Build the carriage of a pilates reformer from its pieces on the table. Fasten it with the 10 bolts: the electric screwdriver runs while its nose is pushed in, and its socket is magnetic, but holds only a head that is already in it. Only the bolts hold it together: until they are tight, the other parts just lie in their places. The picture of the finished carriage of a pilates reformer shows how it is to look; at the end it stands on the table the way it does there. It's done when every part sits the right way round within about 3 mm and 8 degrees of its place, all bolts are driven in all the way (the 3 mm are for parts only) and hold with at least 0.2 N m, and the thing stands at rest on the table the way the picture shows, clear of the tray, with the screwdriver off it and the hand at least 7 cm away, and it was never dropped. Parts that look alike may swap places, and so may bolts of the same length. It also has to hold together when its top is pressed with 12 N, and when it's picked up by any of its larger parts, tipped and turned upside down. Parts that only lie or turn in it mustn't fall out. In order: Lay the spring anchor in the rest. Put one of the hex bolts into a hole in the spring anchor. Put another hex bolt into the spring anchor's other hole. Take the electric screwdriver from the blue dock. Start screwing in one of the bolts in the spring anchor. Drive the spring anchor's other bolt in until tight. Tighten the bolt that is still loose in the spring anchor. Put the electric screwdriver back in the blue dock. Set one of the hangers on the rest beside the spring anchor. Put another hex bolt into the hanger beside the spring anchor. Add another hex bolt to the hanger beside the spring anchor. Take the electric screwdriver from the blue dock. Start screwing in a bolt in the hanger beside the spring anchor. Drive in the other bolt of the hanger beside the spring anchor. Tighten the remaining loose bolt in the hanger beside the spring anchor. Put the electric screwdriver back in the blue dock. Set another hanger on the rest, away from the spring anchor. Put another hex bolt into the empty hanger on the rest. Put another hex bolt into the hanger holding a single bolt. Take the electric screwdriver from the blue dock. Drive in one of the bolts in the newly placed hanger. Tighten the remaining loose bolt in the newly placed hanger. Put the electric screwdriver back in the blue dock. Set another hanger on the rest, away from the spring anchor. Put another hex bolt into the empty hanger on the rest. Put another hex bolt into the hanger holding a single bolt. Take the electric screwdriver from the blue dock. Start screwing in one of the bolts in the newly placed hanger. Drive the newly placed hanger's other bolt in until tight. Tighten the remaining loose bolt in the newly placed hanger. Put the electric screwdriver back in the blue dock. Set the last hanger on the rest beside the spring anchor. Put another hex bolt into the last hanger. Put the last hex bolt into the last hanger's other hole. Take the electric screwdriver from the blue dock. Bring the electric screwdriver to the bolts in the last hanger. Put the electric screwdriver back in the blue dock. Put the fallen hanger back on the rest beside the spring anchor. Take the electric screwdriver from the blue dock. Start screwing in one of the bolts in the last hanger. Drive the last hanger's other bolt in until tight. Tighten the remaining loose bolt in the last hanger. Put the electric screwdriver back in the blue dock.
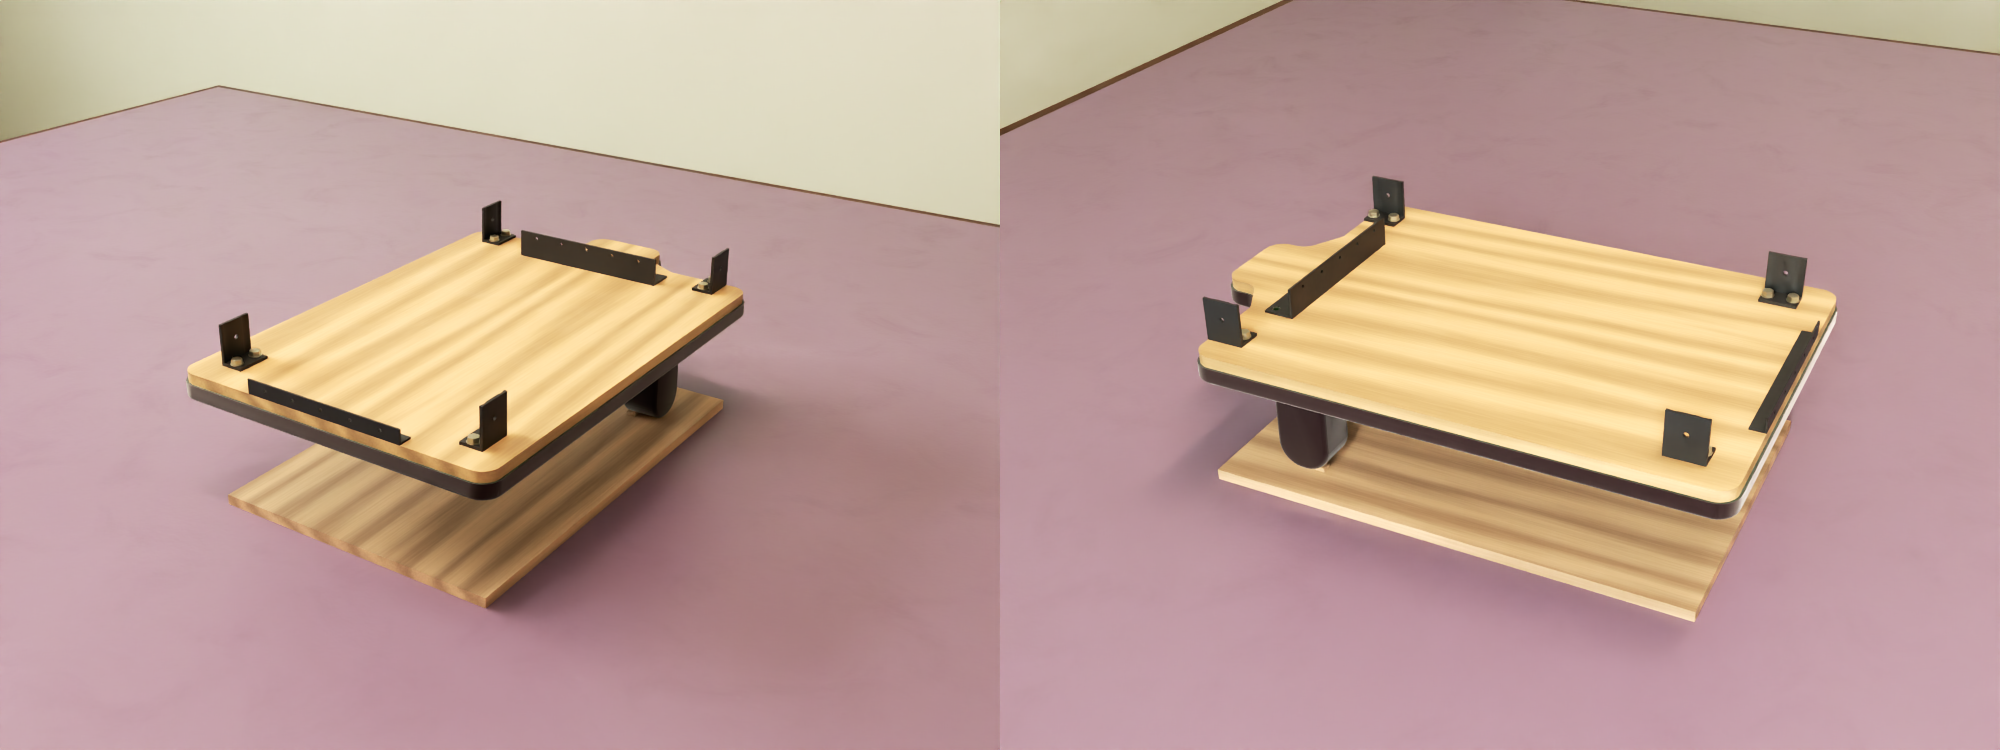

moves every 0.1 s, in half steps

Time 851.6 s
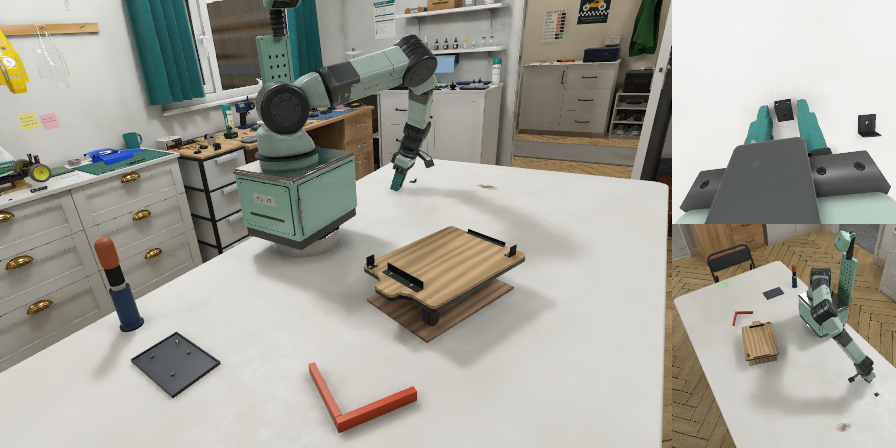C525 R545629606470594517548500588032e548518538

hold
hold
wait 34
R505490492498502498500
R516472477495506491500
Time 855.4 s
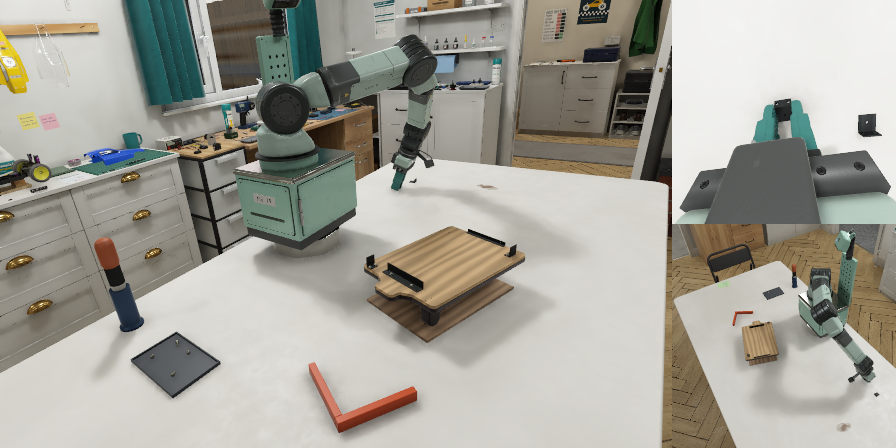C525 R545629606470594517549500587019e548518538

R530458457492510483500
R540458438486514477500
R543464426482516474500
R541468424480518474500
